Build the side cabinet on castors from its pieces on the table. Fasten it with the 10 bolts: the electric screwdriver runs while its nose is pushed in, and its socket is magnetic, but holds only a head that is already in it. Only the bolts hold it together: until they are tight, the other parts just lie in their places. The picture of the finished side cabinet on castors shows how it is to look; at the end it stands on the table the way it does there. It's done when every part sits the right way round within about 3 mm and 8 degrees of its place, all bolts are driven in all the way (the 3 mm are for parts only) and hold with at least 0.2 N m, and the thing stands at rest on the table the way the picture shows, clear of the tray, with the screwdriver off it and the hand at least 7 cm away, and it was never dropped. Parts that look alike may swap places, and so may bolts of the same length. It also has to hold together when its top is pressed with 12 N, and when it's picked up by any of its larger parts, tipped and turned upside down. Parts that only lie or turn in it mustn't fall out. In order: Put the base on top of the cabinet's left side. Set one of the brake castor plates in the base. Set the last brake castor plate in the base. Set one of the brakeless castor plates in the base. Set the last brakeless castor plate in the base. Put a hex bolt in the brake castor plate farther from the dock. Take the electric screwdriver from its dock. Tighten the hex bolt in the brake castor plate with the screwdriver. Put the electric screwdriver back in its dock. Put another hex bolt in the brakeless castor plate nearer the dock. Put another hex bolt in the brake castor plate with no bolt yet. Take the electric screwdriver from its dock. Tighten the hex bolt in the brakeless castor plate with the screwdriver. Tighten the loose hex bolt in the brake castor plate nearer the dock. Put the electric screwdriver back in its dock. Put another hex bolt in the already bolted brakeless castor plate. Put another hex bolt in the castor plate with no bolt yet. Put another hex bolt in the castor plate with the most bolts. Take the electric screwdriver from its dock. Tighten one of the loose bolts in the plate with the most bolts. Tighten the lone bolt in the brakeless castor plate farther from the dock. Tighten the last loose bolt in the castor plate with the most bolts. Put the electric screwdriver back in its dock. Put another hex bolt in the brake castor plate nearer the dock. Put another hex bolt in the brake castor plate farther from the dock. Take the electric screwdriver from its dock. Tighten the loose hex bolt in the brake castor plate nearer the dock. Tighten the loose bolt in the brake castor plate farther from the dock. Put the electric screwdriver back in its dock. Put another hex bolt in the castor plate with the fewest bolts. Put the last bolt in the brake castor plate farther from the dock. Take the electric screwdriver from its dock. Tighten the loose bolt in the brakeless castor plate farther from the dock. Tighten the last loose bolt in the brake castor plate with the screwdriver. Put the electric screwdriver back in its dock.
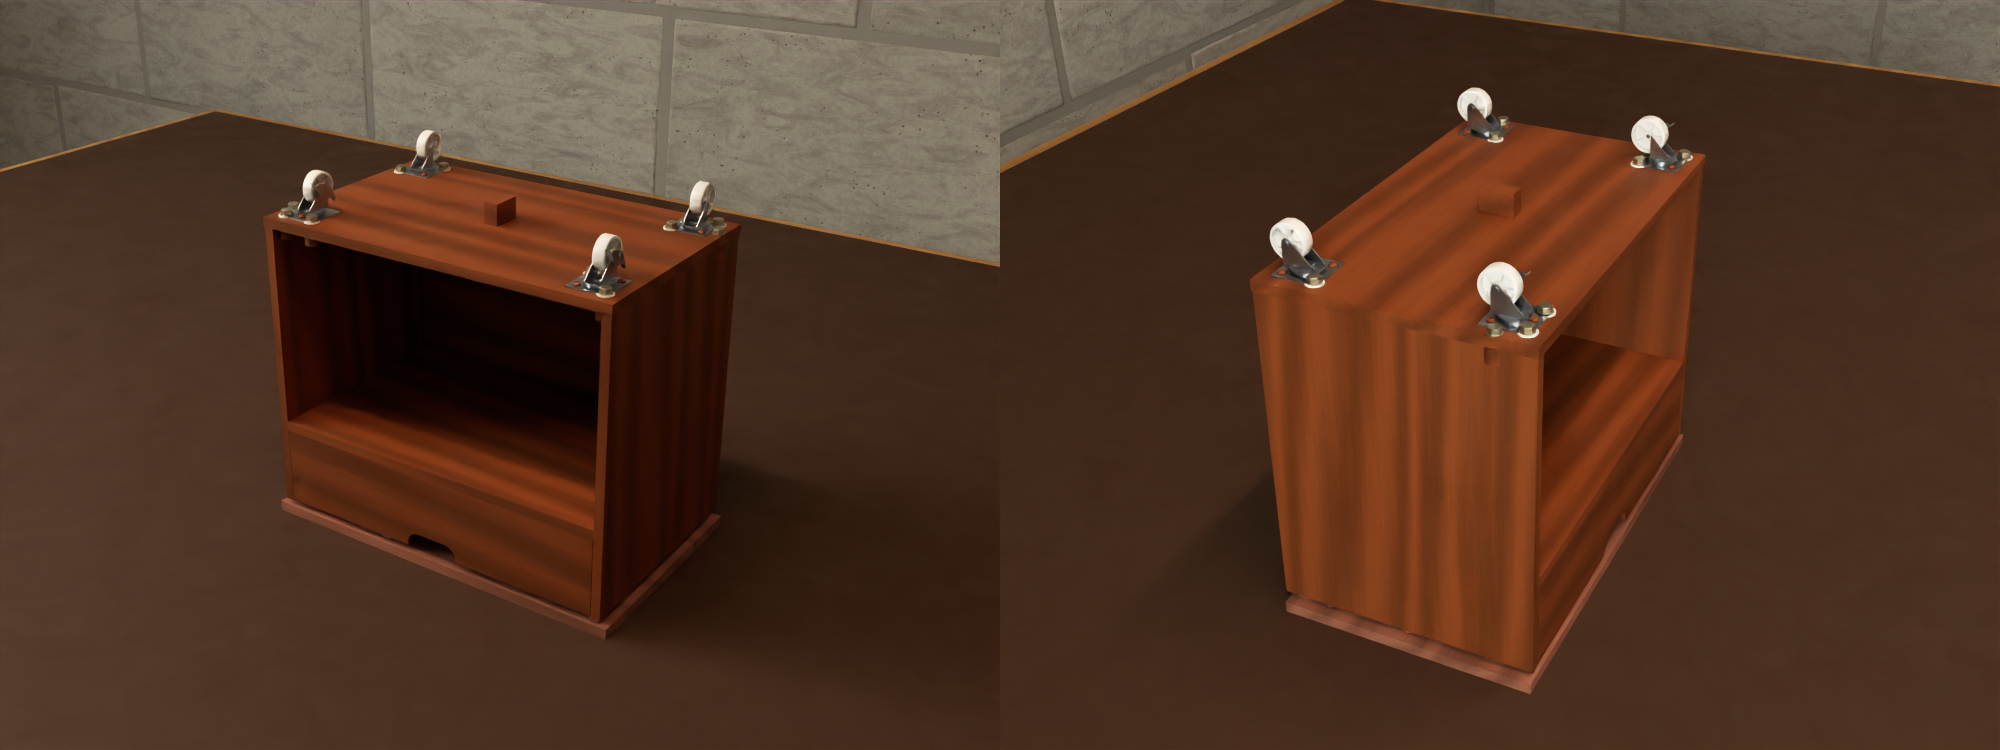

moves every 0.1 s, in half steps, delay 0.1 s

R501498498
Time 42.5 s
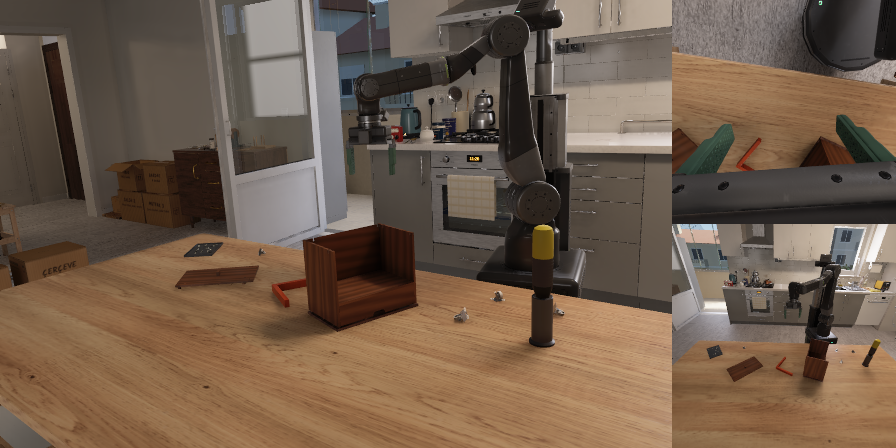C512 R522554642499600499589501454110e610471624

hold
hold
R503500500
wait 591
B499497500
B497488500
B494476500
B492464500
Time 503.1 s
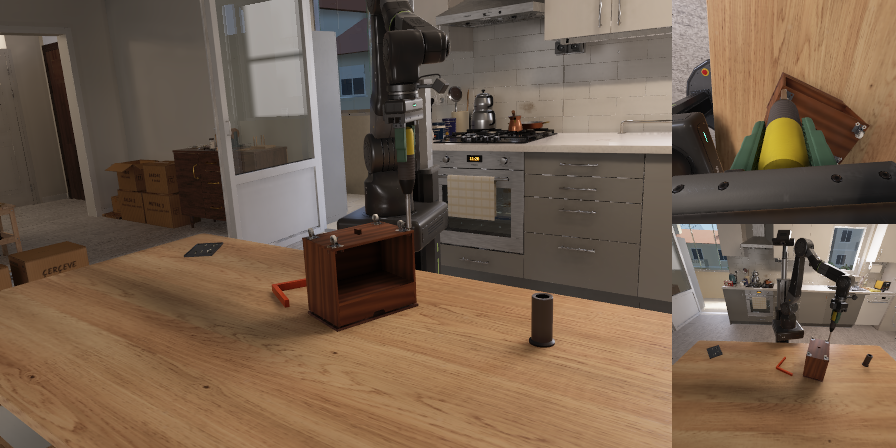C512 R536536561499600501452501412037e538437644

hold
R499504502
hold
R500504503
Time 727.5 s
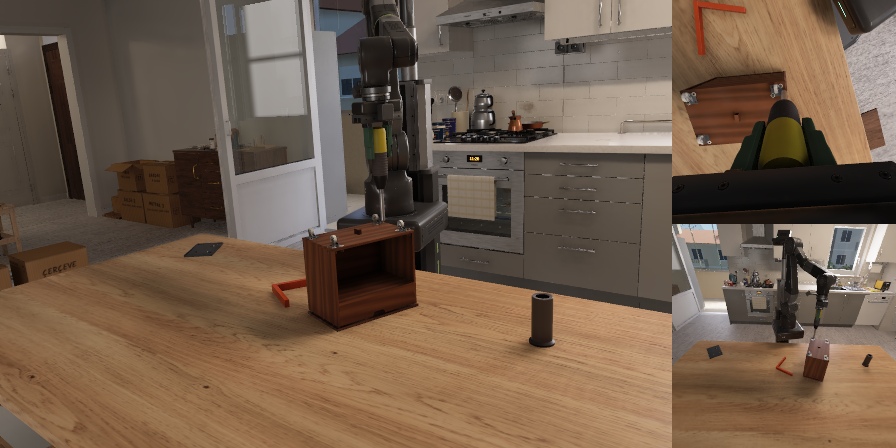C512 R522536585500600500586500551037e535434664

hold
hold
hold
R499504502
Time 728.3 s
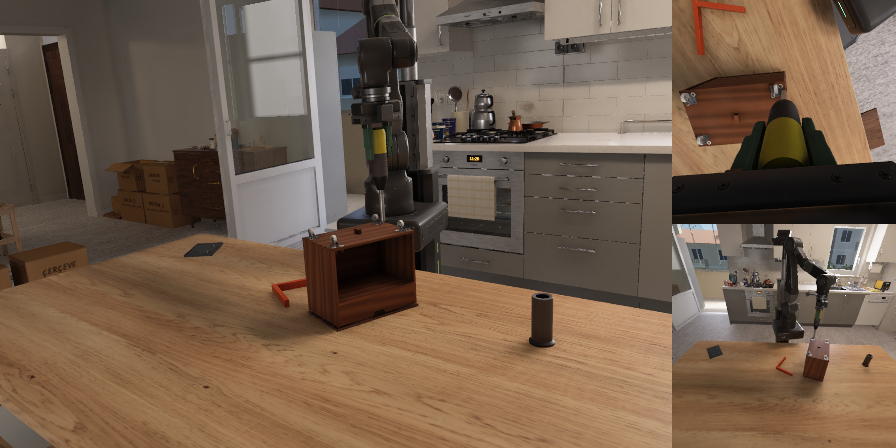C512 R522537585501600500586500551037e535434664

hold
hold
R500504503
hold
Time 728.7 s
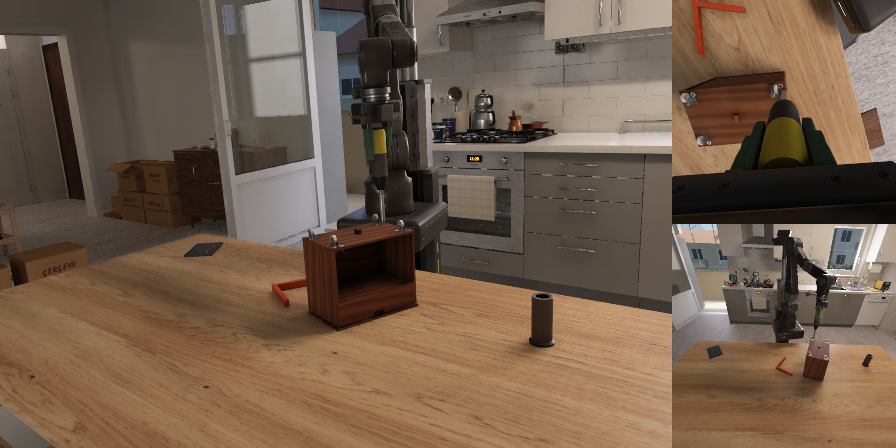C512 R522537585500600500586500551037e535434664

hold
R499504502
hold
R500504500
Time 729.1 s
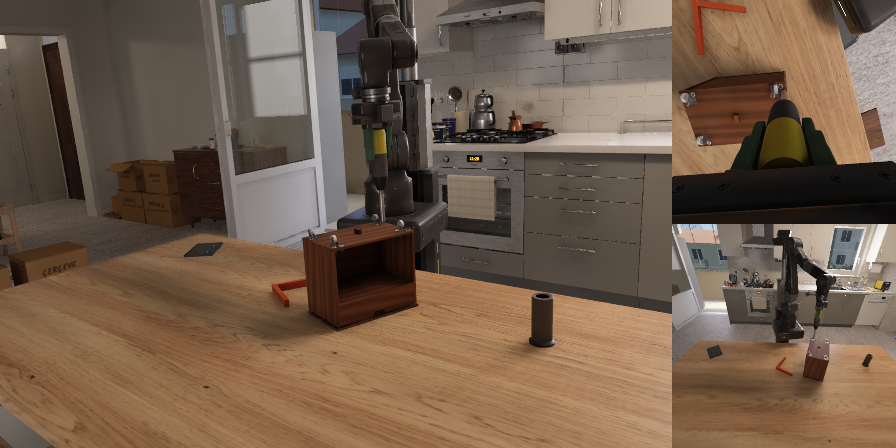C512 R522537585500600500586500551037e535434664

hold
hold
R499504502
hold
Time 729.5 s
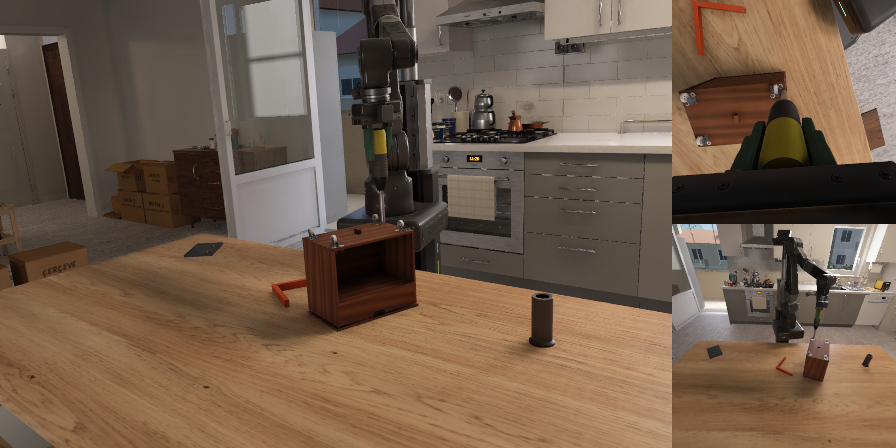C512 R522537584500600500586500551037e535434664

hold
R500504503
R500506503
hold
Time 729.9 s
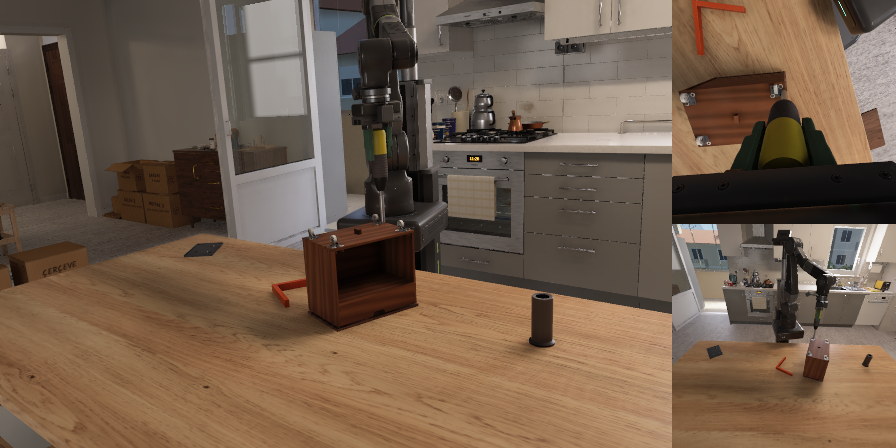C512 R522537585500600500586500551037e535434664

hold
hold
hold
hold
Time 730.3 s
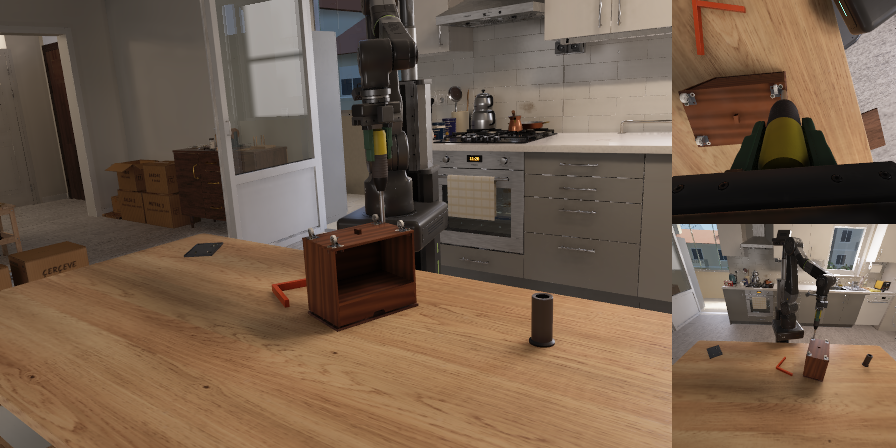C512 R522537585500600500586500551037e535434664

hold
hold
R499504502
hold
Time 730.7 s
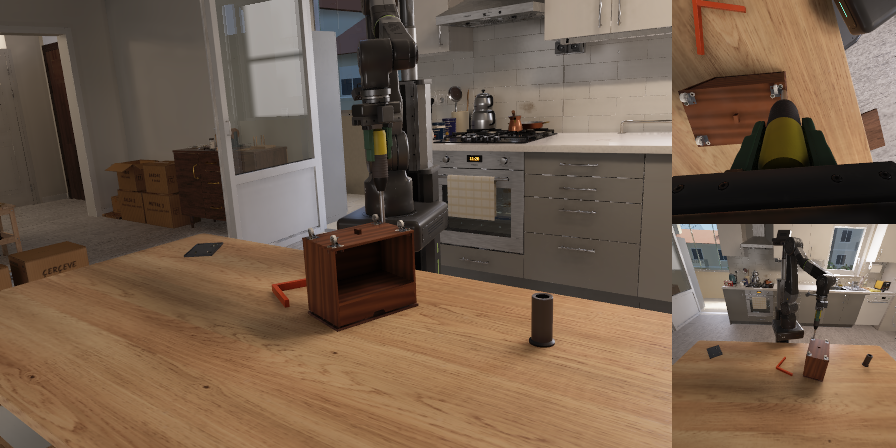C512 R522537585500600500586500552037e535434664

hold
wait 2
R499500502
R499498502502498501500
R499498502502494501500
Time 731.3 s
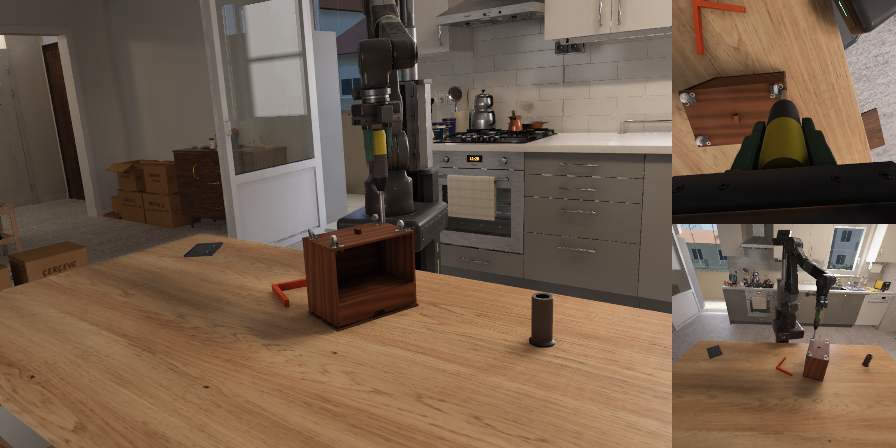C512 R522537585500600500586500552037e535434664

R499498502502492501500
R499498502500494500500
R499496502500496500500
hold
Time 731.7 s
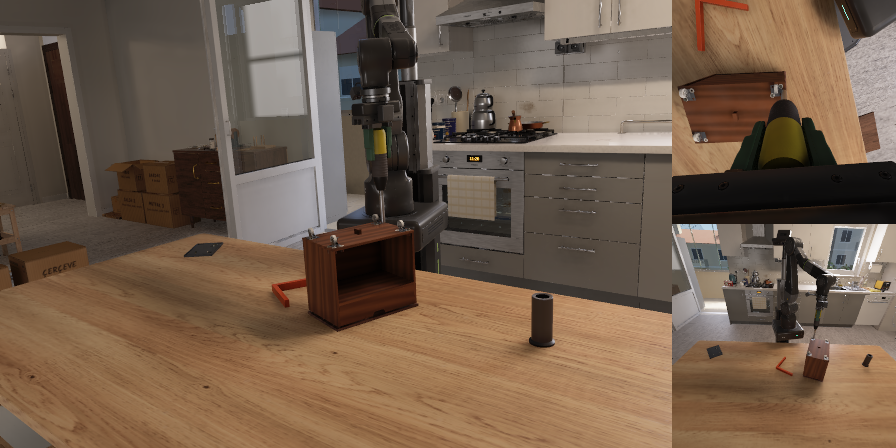C512 R522537585501600500583500556037e535434664

hold
R499494502502500501500
hold
R502494501
R502494501
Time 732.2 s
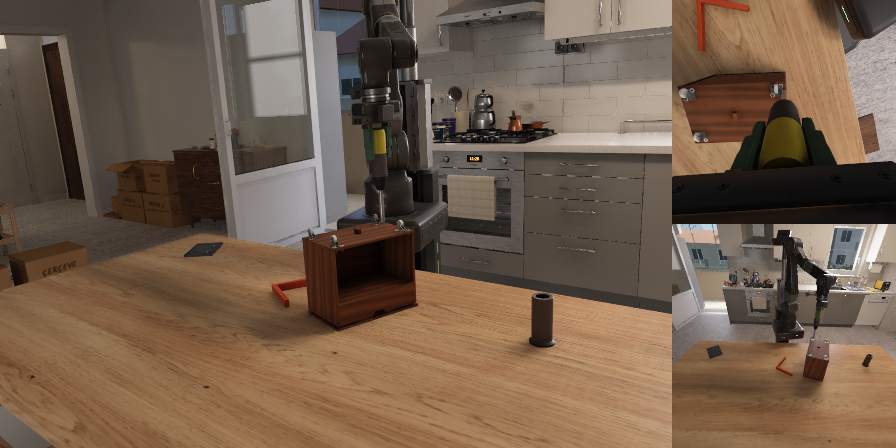C512 R522537585500600500583500556037e535434664

hold
hold
R499496502
hold
R500494500
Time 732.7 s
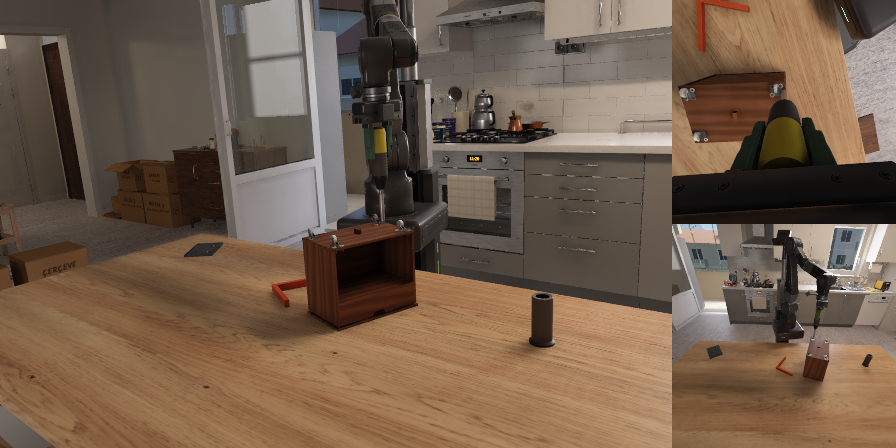C512 R522536585500600500583500556037e535434664

hold
R500494500
hold
hold
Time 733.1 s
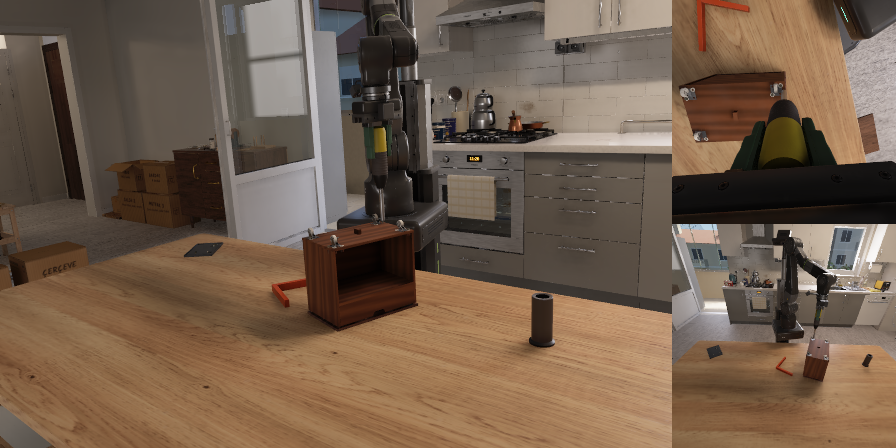C512 R522536585500600500583500556037e535434665

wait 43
R499492502
R499476502
R505458496
R521448476500496500500
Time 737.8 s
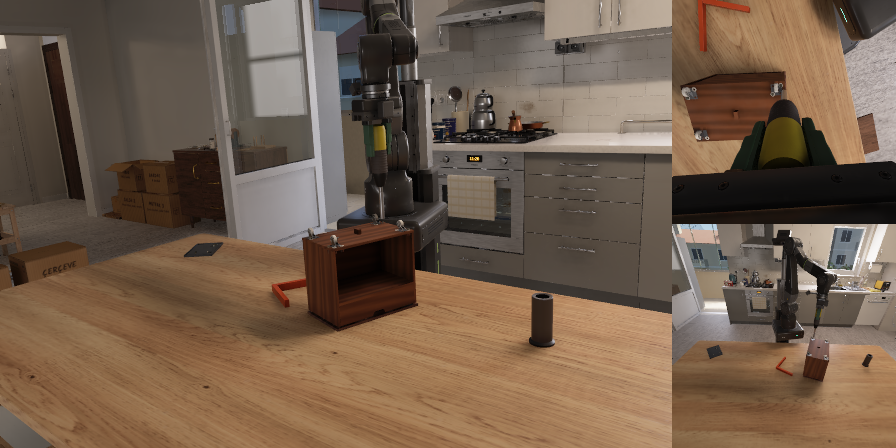C512 R522534585500600500583500556037e535434666

R538452454500494500500
R553468435500492500500
R562482424498492499500
R564492421498492499500
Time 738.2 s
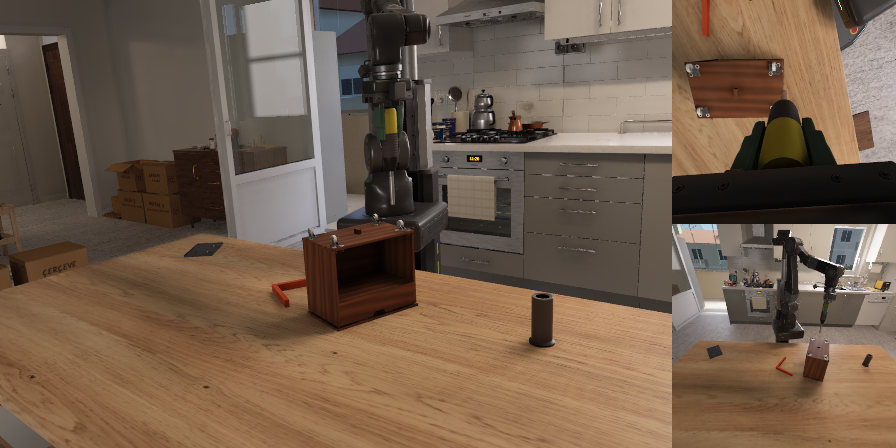C512 R530524575500600500581500559037e535434661

R564496421500492500500
R566502422500492500500
R566506422498492499500
R566508422498492499500
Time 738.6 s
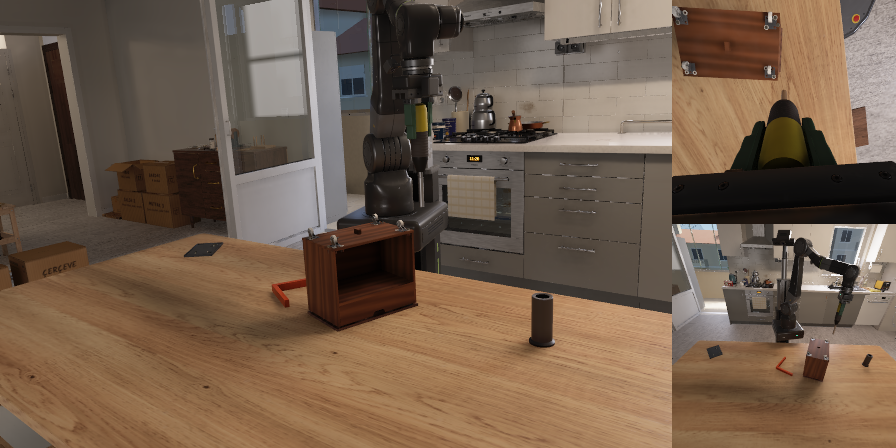C512 R544524558500600501577500564037e540437644

R563510422498492499500
R563512422498492499500
R562514424498492499500
R562518427500492500500
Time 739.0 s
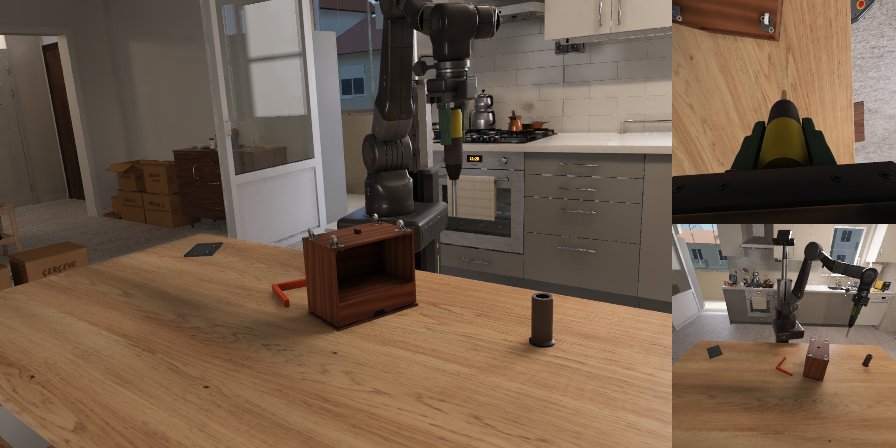C512 R559527540500600500573500569037e547442627

R562522427500492500500
R560524425498492499500
R559528427498492499500
R557534430498492499500
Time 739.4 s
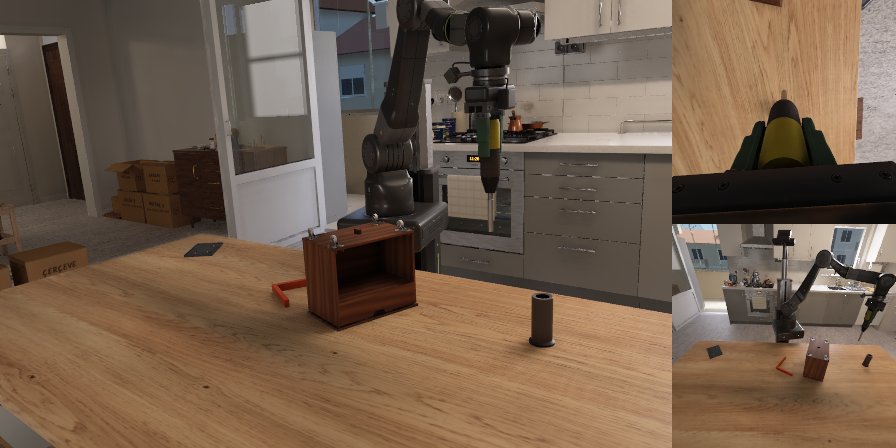C512 R573532523500600501568500573037e556452611

R553542435498492499500
R549556440498492499500
R544570450498492499500
R527584468500494500500
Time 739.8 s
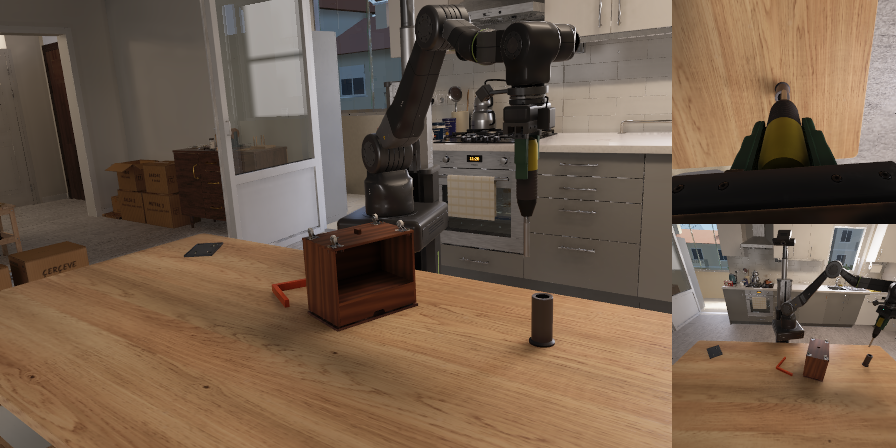C512 R585543508500600501564500577037e565466596

R511590486500496500500
R502588497
R499580502498498499500
R498568503
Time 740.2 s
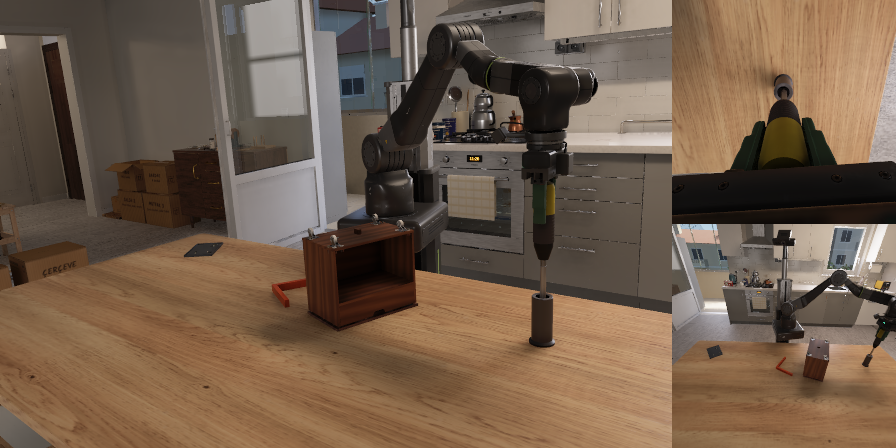C512 R590563503500600501561499579037e569476588

R498552503
R498534503
R499520504
R499508504
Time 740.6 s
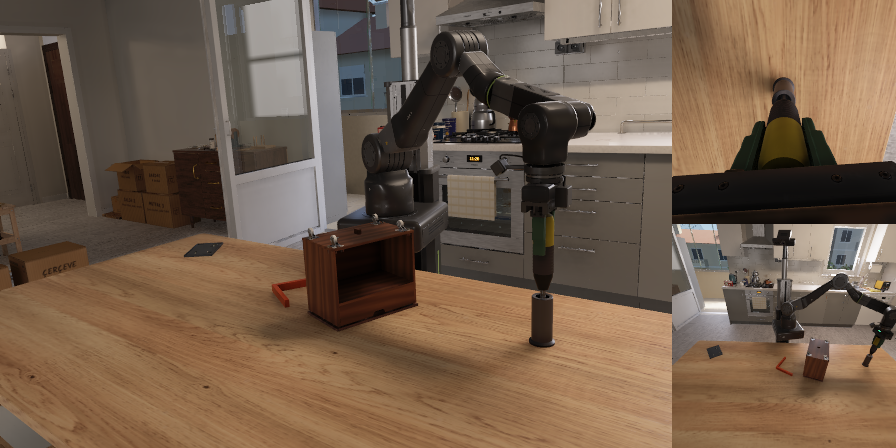C512 R589576503500600500560500580037e570480585

hold
R499494502
hold
hold
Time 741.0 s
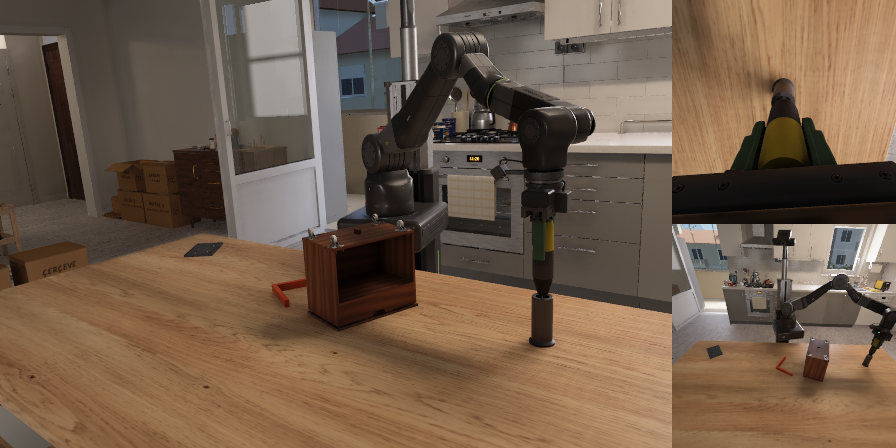C512 R590578503500600500560500580037e571481585

hold
R498496503
R498498503
R498498503
hold
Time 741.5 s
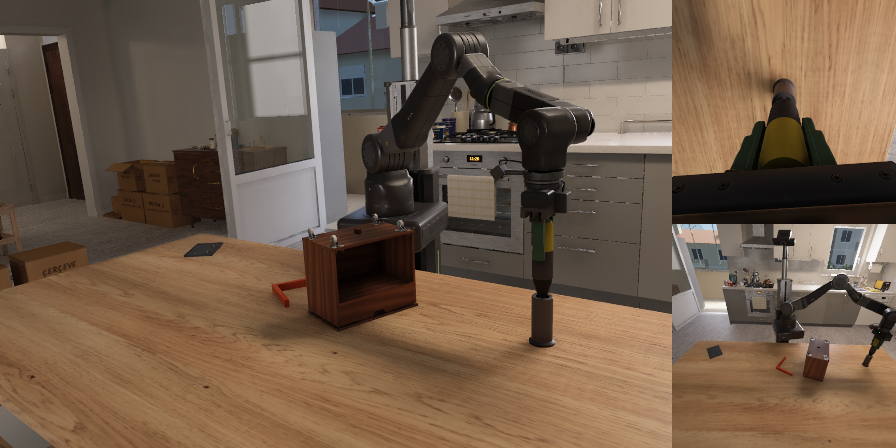C512 R589578503500600500560500580037e571481585

R499498502
hold
R499500504
R499500504
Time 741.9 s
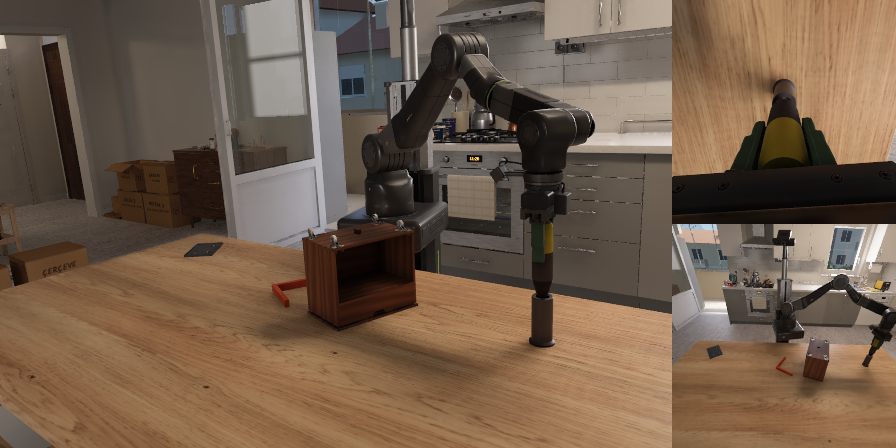C512 R589579503500600500560500580037e571481585

R499500504
R500500503
R500502503
R500502503
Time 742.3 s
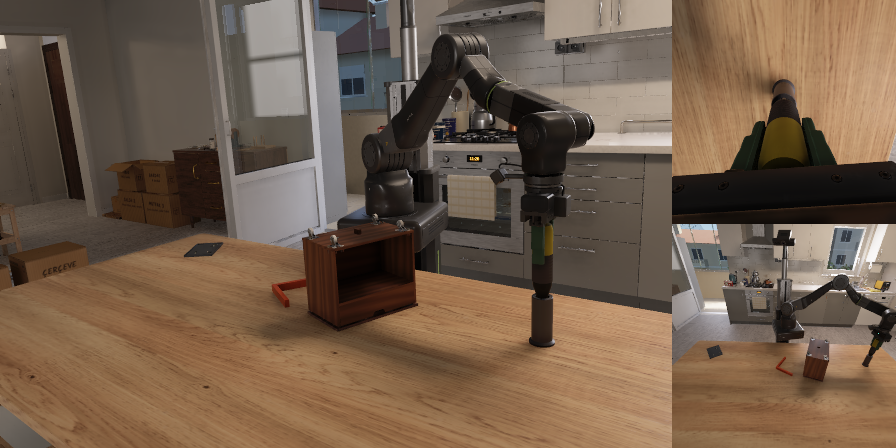C512 R589580503500600500561500580037e571482584

R498500503
R498498503
R498498503
R500498503
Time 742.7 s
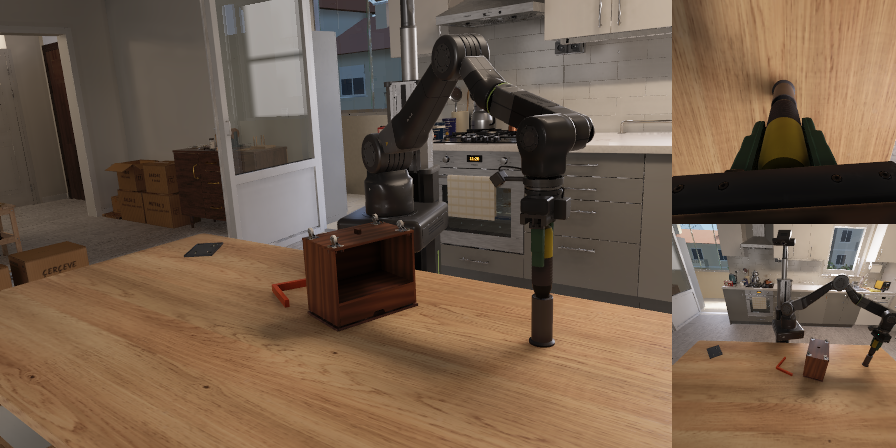C512 R589581503500600500560500580037e571482584

hold
hold
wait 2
R498498503500500500520
hold
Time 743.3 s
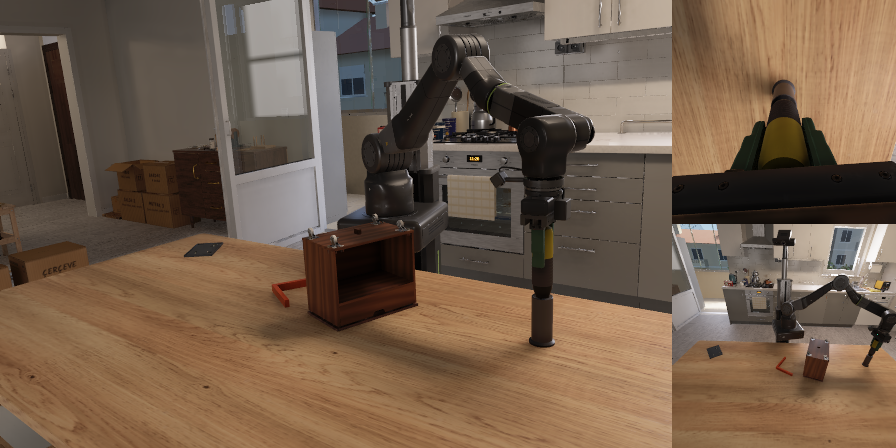C512 R589581503500600500561500580037e571482584

hold
hold
hold
R500498503
hold
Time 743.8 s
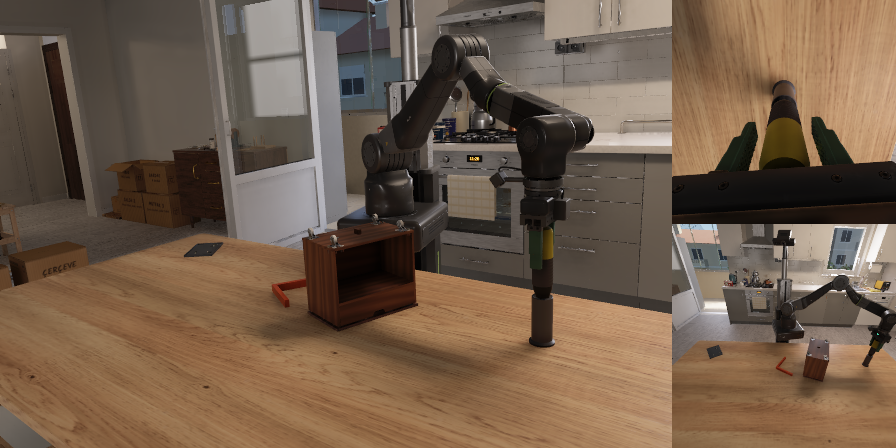C512 R589581503500600500561500580057e571482584

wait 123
R499492502
R499478502
R498462503
R499444504
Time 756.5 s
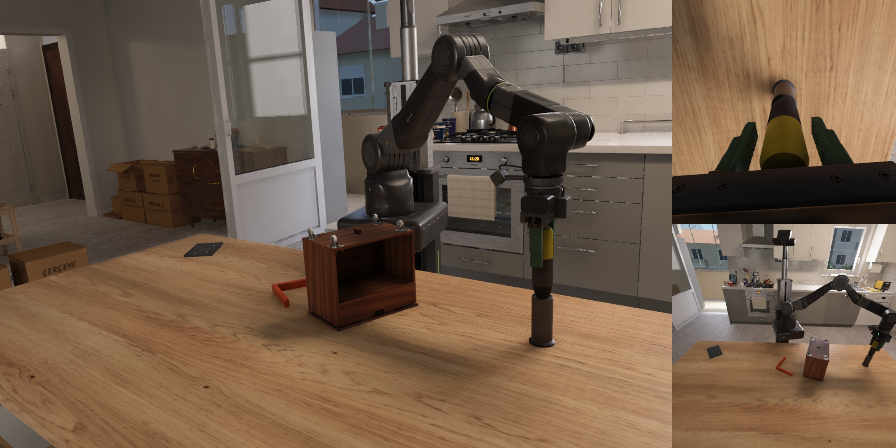C512 R589579503500600500561500580057e571482584

R499434504
R499430504
R498438503
R499448502
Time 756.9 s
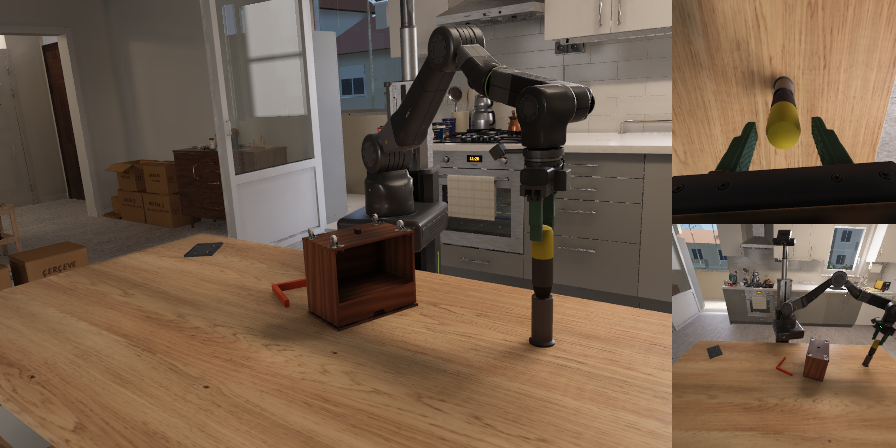C512 R589566503500600500560500580057e569476588

R499460502
R500472503
R500480503
hold
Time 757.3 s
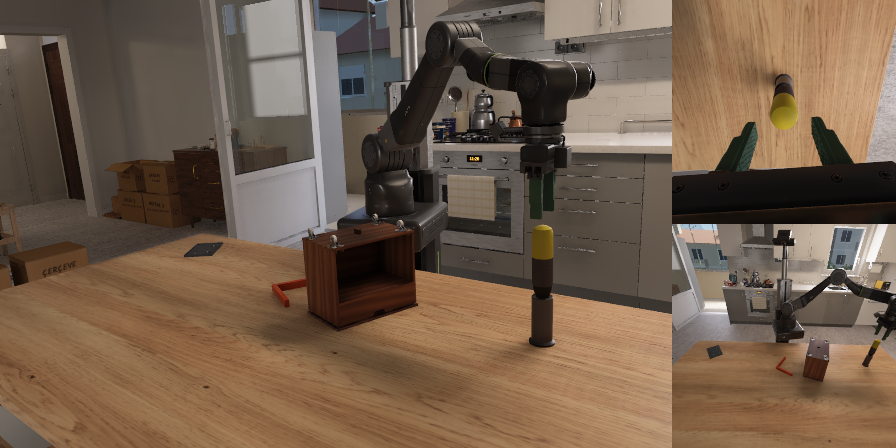C512 R589557503500600500560500580057e568474590

hold
hold
hold
hold
B500496500
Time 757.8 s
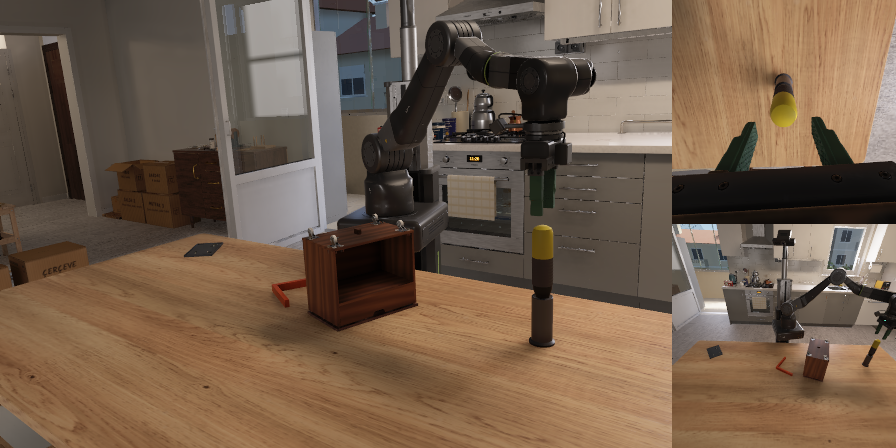C512 R589556503500600500560500580057e568474590

B500485500
B499472500
B499460500
B499450500
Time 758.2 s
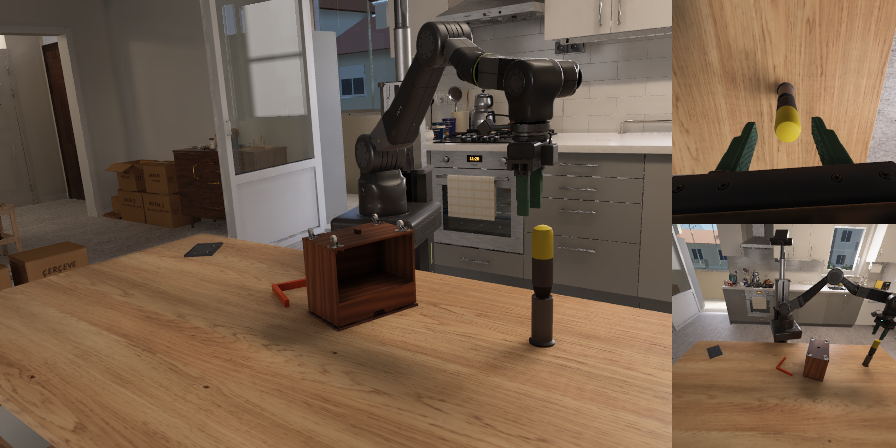C512 R582556507500600500560500580057e563474593

B498443500
B498440500
B498439500
B499440500
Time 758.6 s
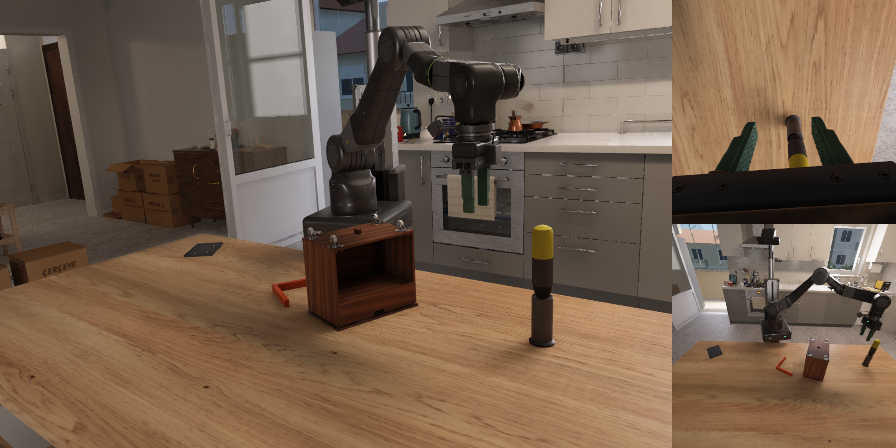C512 R560556520500600500560500580057e542474605

B499445500
B499453500
B499463500
B499474500
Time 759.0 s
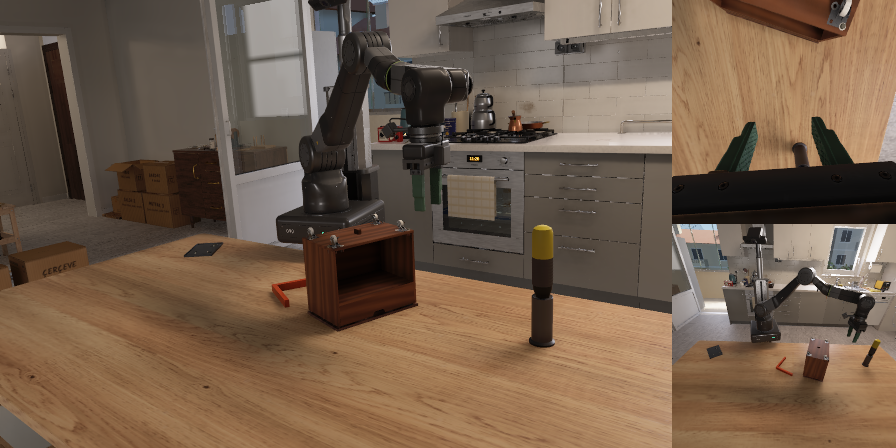C512 R539556530500600500560500580057e521474616

B499488500
hold
hold
hold
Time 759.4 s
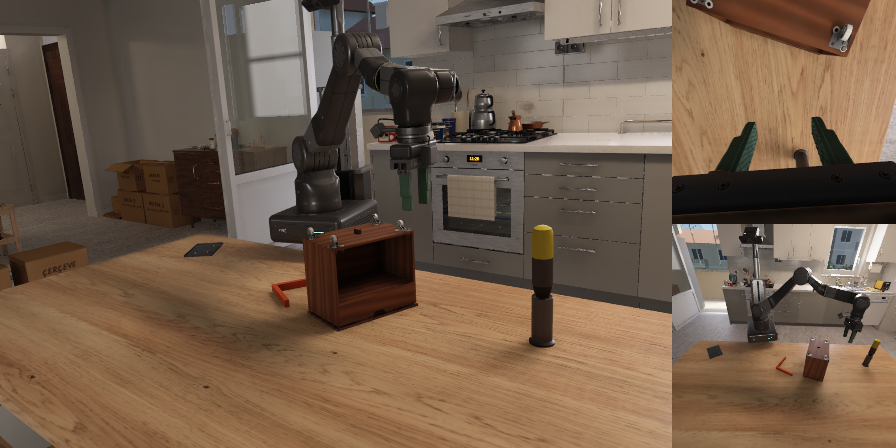C512 R536556533500600500560500580057e515474619

hold
hold
hold
hold
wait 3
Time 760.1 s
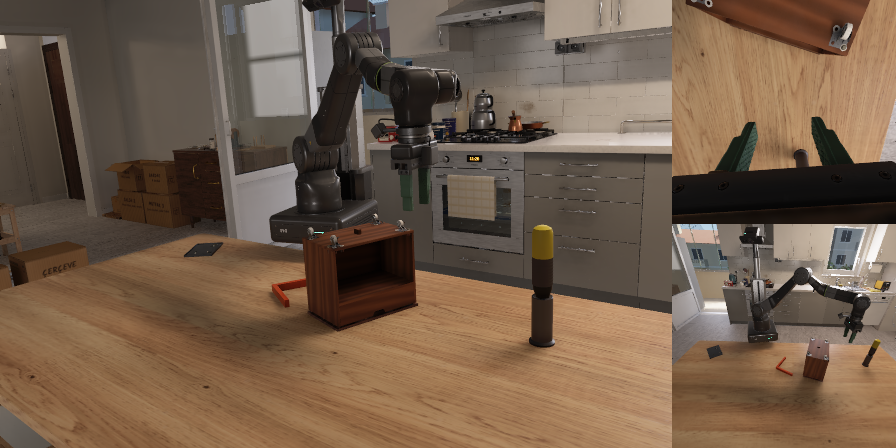C512 R536556533500600500560500580057e515474619

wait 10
R496492505500500500462
R489480511500502500500
R477472523500510500500
R461474538500520500500
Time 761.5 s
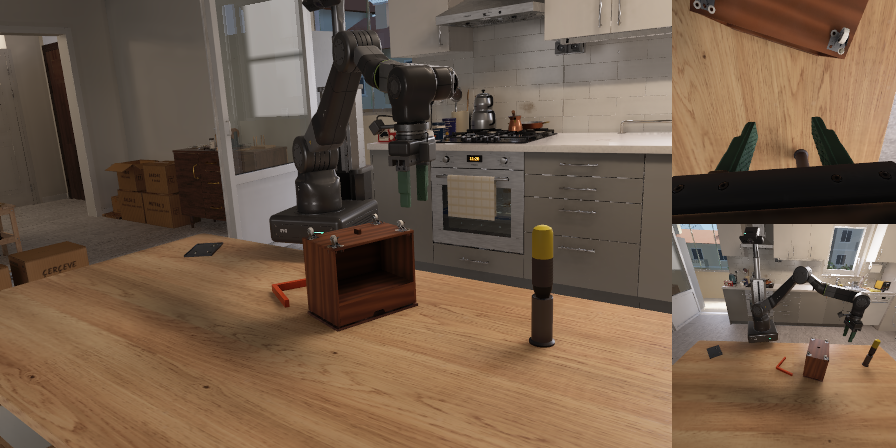C512 R534554534500600500562500579057e514473620

R448480548500530500500
R443488554500536500500
R443494557499536502500
R442496559499536502500
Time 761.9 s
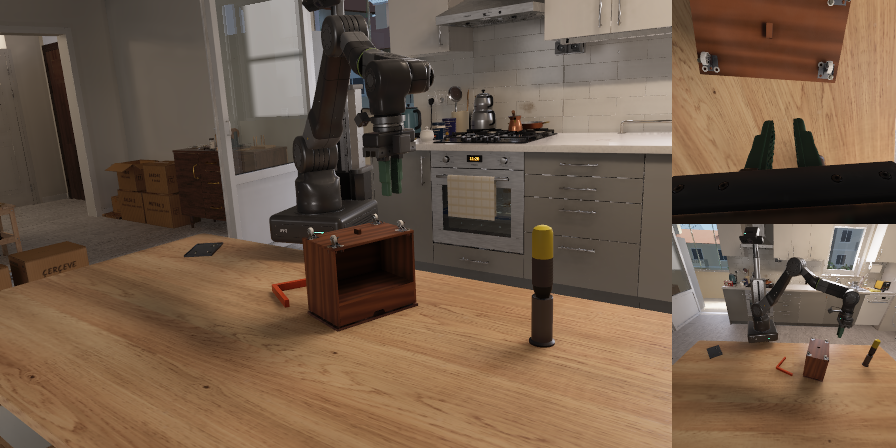C512 R523551545501600500578499562019e508462629

R443498560500536500500
R443500560500538500500
R442504559502538501500
R443506560502536501500
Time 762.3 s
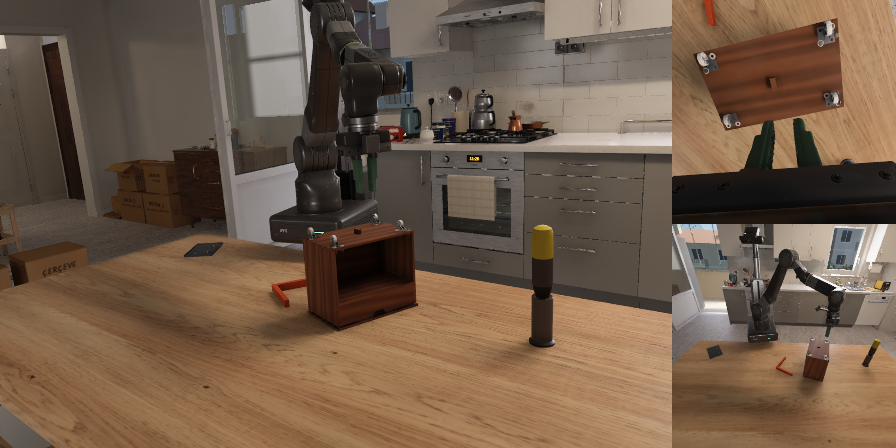C512 R510551557500600500593500537019e501453638

R445506561500536500500
R445506561500536500500
R445508561502536501500
R447508562502538501500
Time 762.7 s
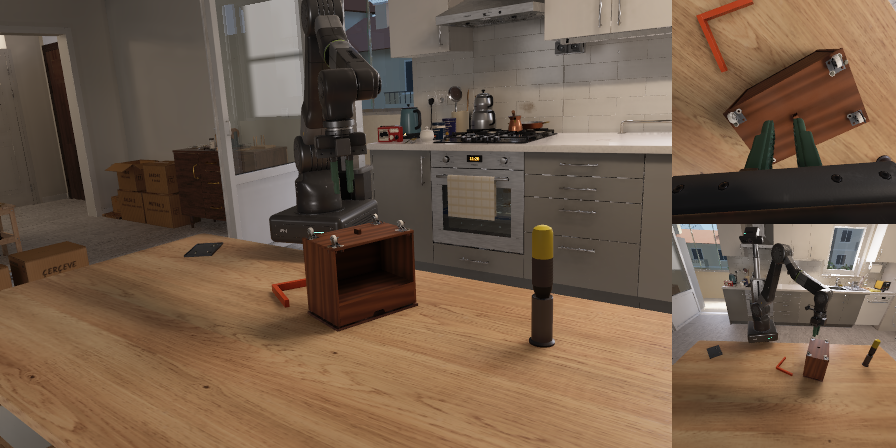C512 R498553570500600500599500510019e494447647

R447508562499538502500
R447508562499536502500
R447508562500536500500
R448508561500536500500
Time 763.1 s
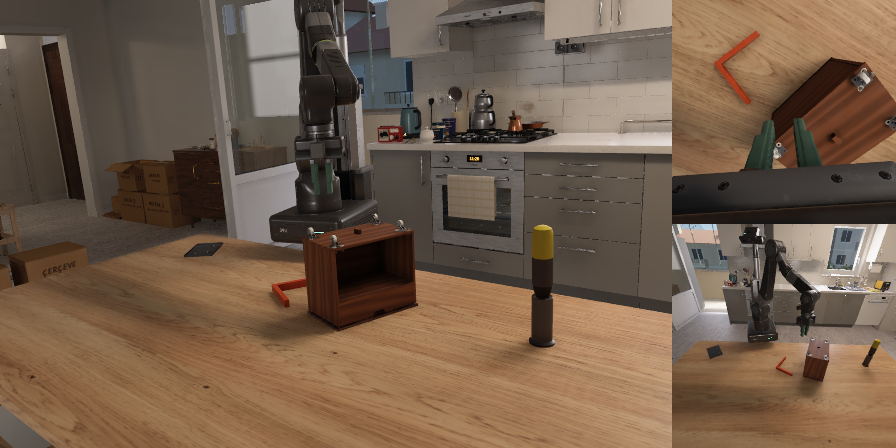C512 R487555584500600500598500482019e489442656

R447510562502536501500
R448512564502536501500
R449512562500538500500
R449512562500538500500
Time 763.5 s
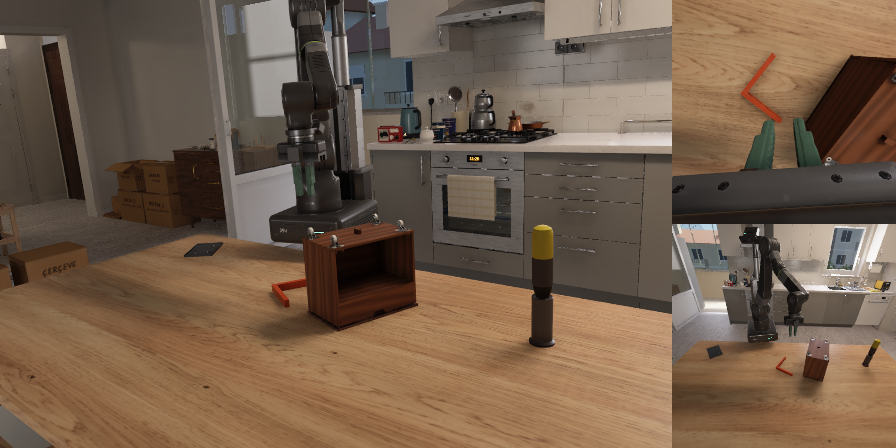C512 R476558597500600500589500455019e485439665

R449512562502536501500
R449512562500536503500
R451514563499536502500
R451514566500536500500
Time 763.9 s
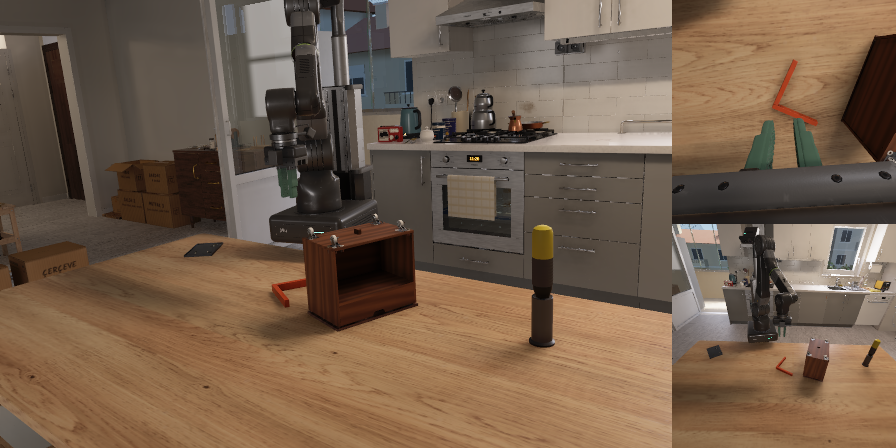C512 R464560611500600500573500432019e481437672

R450512565502536501500
R451512563502536501500
R454514563502538501500
R454516563500538500500
